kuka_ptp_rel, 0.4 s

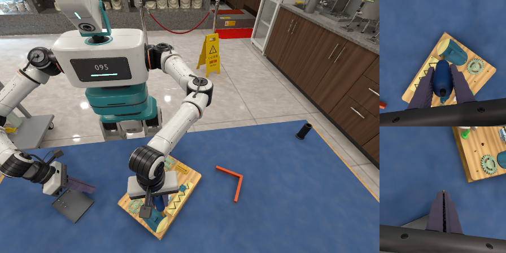R joints 52 46 -64 99 -93 67 -76, 457 -110 60, 2 53 -85, 88 40 27, 2. L joints 92 24 -90 61 -89 91 38, 593 181 176, 0 0 -100, 2 -100 0, 32. Torso joints 354. Base. Camera 801 238 768, -67 12 -73, 15 99 2

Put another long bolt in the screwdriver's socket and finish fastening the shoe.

R: PTP_REL {A1 -8.53, A2 2.10, A3 2.36, A4 4.10, A5 7.89, A6 -12.91, A7 1.65}
R: GRIP(0.0)
L: PTP_REL {A1 -0.01, A2 0.03, A3 0.00, A4 0.08, A5 -0.02, A6 -0.02, A7 0.05}
L: GRIP(22.6)
